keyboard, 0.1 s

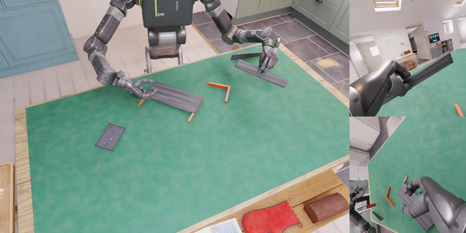R -104 846 909, 80 17 57, 29 72 -63, 30, tips 15 25 124, 24 69 125, 6 70 125, -10 40 66, -21 39 59. L 454 862 1048, -36 74 -57, -15 55 82, 0, tips 15 -42 123, 23 -57 125, 6 -57 125, -10 -43 56, -22 -42 51. Base. Camera 1826, 0 76 65, 100 -1 0

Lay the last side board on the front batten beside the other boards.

R> d9 f2 w3 i4 e1 l1 L> a23 r4 s4 k3 e4 x1
